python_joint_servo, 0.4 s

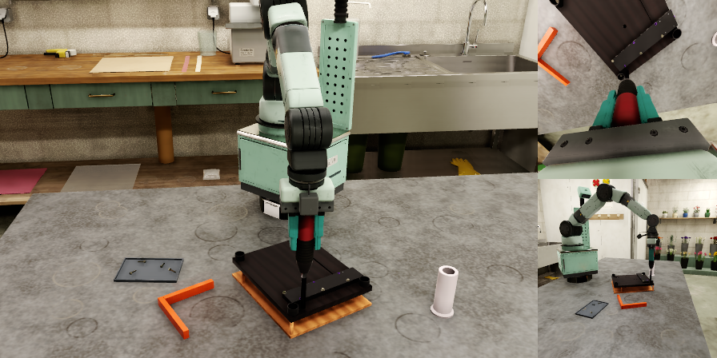R joints -35 49 10 78 -9 53 5, 438 357 208, 0 1 -100, -67 74 0, 34. Camera 1141 840 712, -71 -58 -40, -63 78 0
arm.servo_j([-0.617, 0.856, 0.178, 1.358, -0.164, 0.929, 0.095])
arm.gripper.move(0.034)

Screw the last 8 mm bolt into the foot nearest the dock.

arm.servo_j([-0.617, 0.858, 0.178, 1.358, -0.164, 0.926, 0.095])
arm.gripper.move(0.000)
